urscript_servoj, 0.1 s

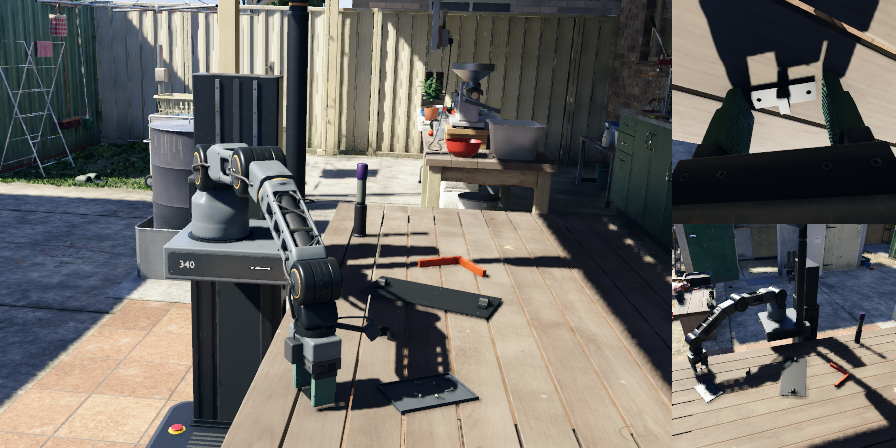R joints -28 75 43 0 62 -93, 615 291 18, 1 0 -100, 86 52 1, 62. Torso joints 480. Base. Camera 1658 389 571, -97 -6 -25, -7 100 3
servoj([-0.4801, 1.3081, 0.7473, 0.0029, 1.0864, -1.6310])
rq_move(88)
set_torso([0.480])
set_base([0.000, 0.000, 0.0000])

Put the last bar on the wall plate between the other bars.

servoj([-0.4808, 1.3170, 0.7458, 0.0033, 1.0783, -1.6305])
set_base([0.000, 0.000, 0.0002])
